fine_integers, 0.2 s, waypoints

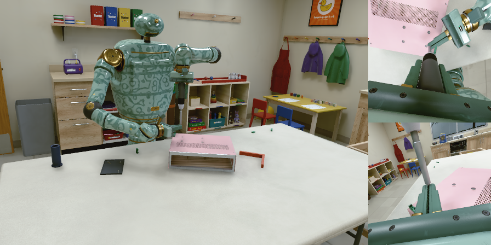R 445 -54 159, -3 100 -6, 100 3 0, 2. L 442 -43 319, 1 0 -100, -71 -71 0, 33. Base. Camera 1472 -912 600, -72 63 -30, 65 76 4
44491,-5398,15868,-12299,-12699,-11585,196,44249,-4333,31892,-29000,12049,-100,3280,0,0,0

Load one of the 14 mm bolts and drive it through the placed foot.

44484,-5356,16043,-12257,-12662,-11611,370,44306,-4343,31343,-29026,12065,-112,9,0,3,2
